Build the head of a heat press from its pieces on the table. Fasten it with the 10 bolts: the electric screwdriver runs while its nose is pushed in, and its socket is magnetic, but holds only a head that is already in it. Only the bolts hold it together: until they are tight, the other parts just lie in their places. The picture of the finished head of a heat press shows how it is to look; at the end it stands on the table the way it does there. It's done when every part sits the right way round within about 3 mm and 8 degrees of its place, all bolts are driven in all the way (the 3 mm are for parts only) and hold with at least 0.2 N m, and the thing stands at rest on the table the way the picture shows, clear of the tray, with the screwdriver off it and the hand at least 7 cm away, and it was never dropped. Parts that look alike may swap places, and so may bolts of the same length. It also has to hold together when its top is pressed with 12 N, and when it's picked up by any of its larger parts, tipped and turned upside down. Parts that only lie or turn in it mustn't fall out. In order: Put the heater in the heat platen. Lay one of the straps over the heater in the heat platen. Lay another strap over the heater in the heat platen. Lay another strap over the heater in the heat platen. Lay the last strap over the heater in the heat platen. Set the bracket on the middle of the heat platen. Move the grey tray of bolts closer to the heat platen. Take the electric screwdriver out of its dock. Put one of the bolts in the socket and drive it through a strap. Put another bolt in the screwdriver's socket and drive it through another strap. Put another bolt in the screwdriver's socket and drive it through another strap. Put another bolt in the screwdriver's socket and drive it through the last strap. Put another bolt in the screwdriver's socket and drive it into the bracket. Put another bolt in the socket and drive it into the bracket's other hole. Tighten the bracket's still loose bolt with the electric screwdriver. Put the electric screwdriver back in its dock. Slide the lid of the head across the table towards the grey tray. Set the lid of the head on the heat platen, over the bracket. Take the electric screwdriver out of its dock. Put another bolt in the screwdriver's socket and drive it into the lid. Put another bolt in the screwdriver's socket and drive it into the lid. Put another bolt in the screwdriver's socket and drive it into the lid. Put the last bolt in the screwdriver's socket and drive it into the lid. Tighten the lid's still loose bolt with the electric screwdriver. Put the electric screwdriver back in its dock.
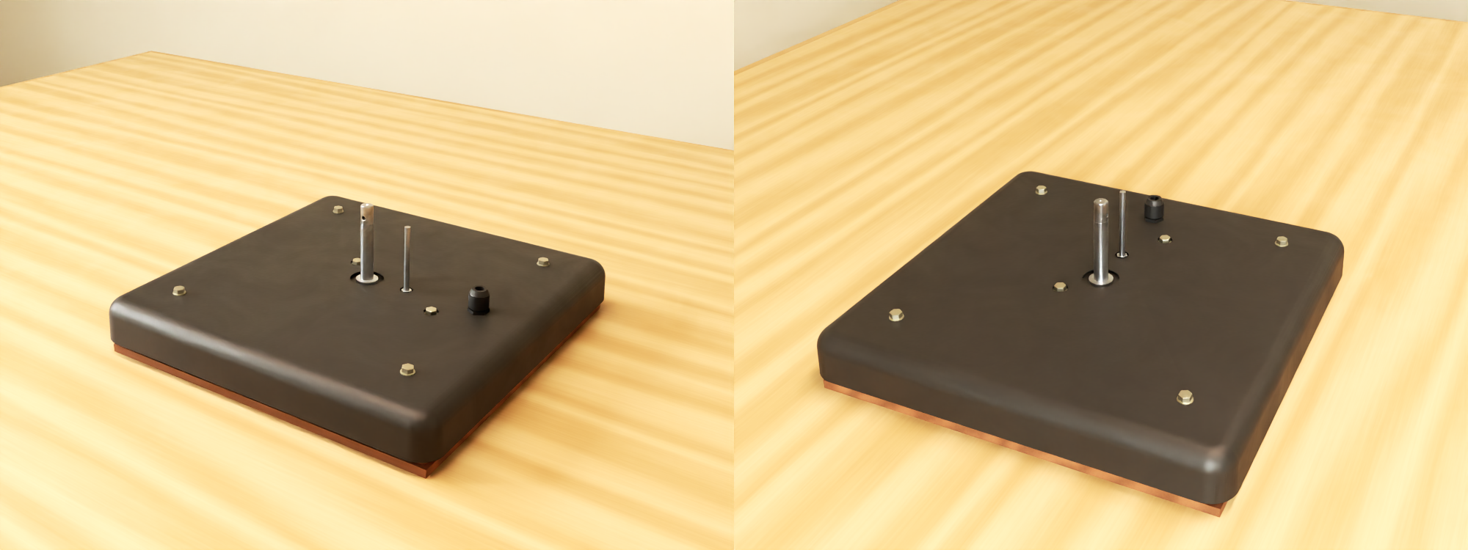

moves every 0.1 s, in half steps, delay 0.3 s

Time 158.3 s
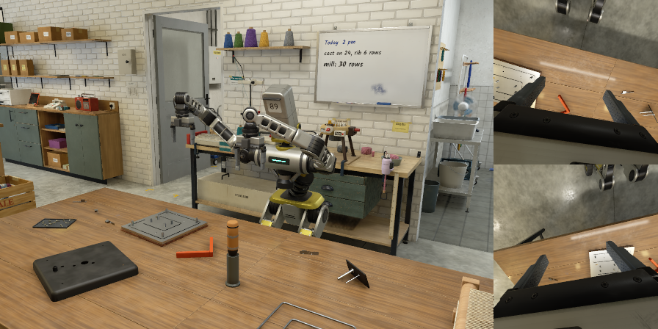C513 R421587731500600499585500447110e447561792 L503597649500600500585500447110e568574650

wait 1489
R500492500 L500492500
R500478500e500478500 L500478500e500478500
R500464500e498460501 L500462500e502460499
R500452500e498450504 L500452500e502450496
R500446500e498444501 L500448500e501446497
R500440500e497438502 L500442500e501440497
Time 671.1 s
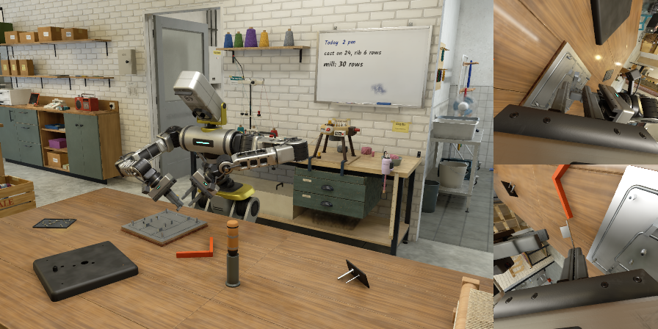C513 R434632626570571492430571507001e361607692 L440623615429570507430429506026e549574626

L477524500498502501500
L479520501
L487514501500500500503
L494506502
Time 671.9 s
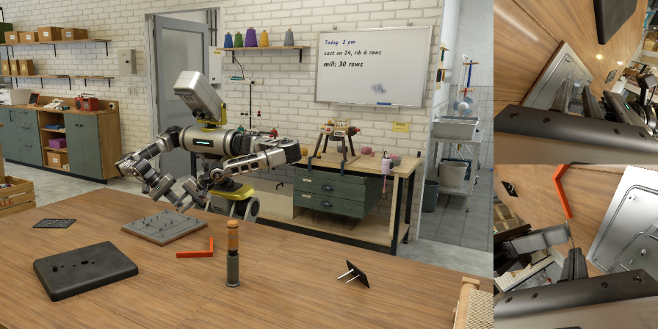C513 R434632626570571492430571507001e361607692 L432631615430571507430429508026e541575621

hold
hold
hold
hold
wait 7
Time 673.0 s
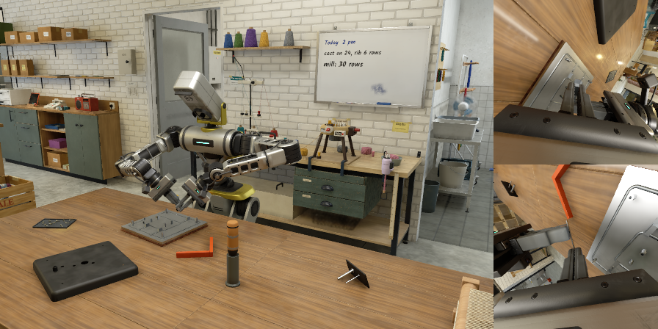C513 R434632626570571492430571507001e361607692 L432631615430571507430430508007e540575621

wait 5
R500500500500500500514
R500500500500500500512
hold
hold
R496496500
R484484501
R471468502500500500503
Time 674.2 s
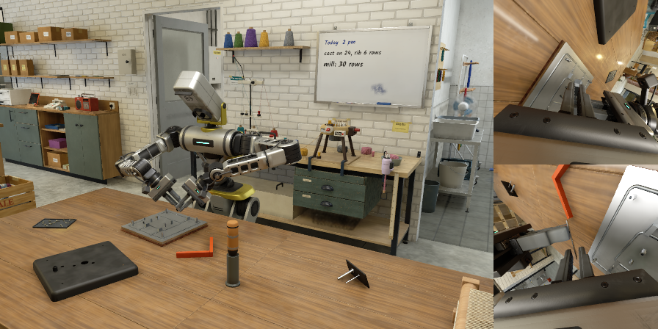C513 R434632626570571492430571507013e361607692 L432631615430571507430430508007e540575621

R455456504
R451454505
R460462504
R475476502
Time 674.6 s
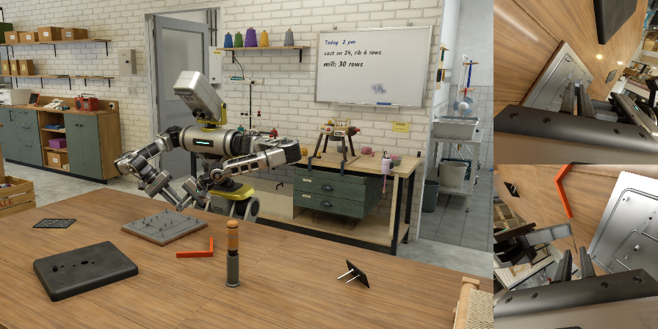C513 R429627626570571492430571507016e359605693 L432631615430571507430429508007e540575621

R489490502
R498496501500498500504
hold
hold
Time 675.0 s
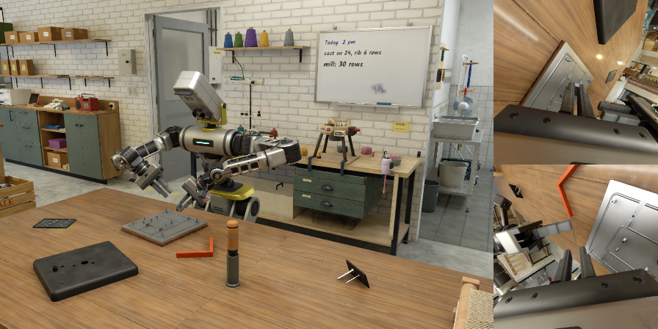C513 R422620627570571492430571507016e356601695 L432631615430571507430430508007e540575621

hold
hold
hold
R500502500500500500503
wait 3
R500500500500500500503
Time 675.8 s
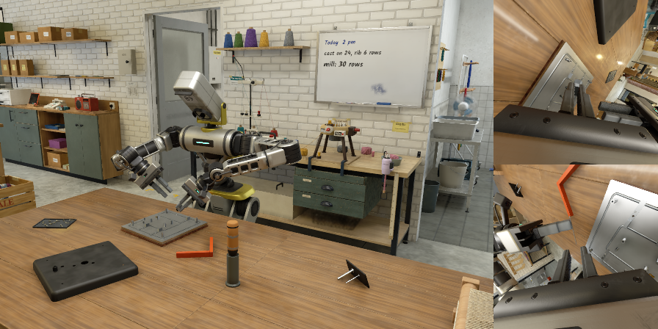C513 R422620627570571493430571506020e356601695 L432631615430571507430430508007e540575621

R500500500500500500495
hold
hold
hold
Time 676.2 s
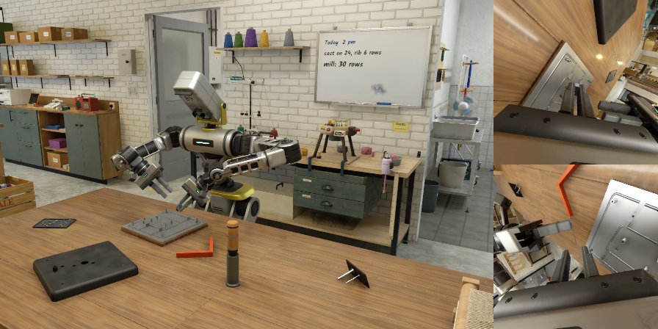C513 R422620627570571493430571506023e356601695 L432631615430571507430430508007e540575621

hold
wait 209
R494494502500502500500 L499500503502496499500
R483484503503504501500 L498504508503488498500
R475484506507510503500 L495506515508478497500
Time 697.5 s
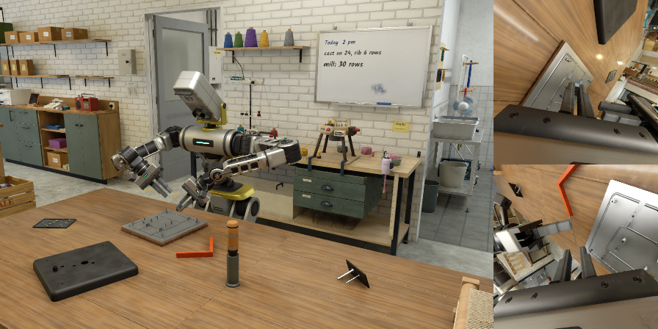C513 R422620627570571493430571506017e356601695 L432631615430571507430430508007e540575621

R474494512515520505500 L495506518511470495500
R479504516520526506500 L494508520513468494500
R480506517521528508500e480484517 L493508523514466496500
R479506516521528508500 L493510523514466496500e479498489
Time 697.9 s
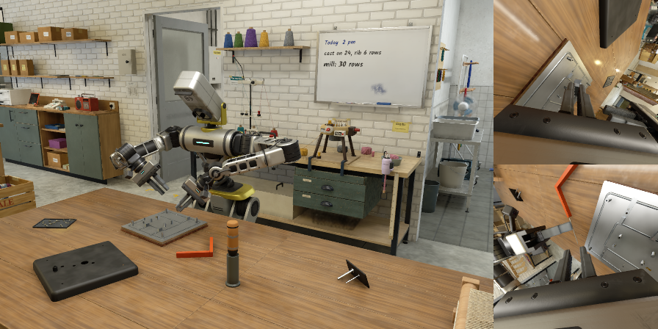C513 R419617628569572492429570511017e354600696 L432631617430572503428430499007e540574621

R477506517521528508500 L492510524514466496500
R478506518521528508500 L492510524516464495500
R480508517521528508500 L492510524515464493500
R480506517521528508500 L492506524513466494500
